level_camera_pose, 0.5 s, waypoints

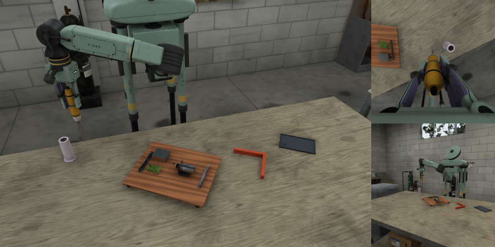R -407 496 832, -1 100 1, -97 -1 23, 29. Base. Camera 779, -1 58 81, 100 1 0
R398624458499600501403499523029 B500500500

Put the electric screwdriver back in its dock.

R378630460499600501403499523000
